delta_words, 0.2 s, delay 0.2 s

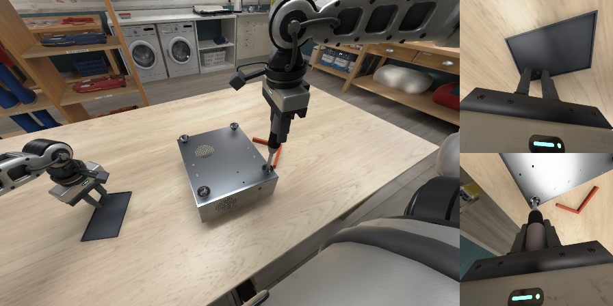R 115 241 309, 13 99 3, -17 -1 99, 31. L -404 471 260, 1 100 0, -34 0 -94, 22. Base. Head -27 45. Camera 500, 0 71 71, 100 0 0

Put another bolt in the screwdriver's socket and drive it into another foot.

R near 2 tipaway 0 close 30 B500500500
